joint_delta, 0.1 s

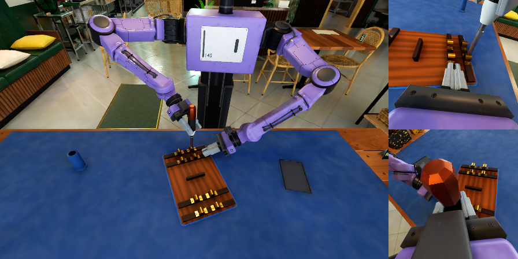R joints 107 62 43 132 -3 21 -103, 458 -95 148, 54 64 -55, 76 -65 0, 35. L joints 72 35 64 96 37 -8 33, 471 -40 29, 23 -86 -46, -97 -26 0, 4. Torso joints 750. Base. Camera 989 -58 634, -74 -5 -68, -9 100 2

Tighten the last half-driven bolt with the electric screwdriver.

R476478522507480535510491 L500497497496500503501503 B500500500
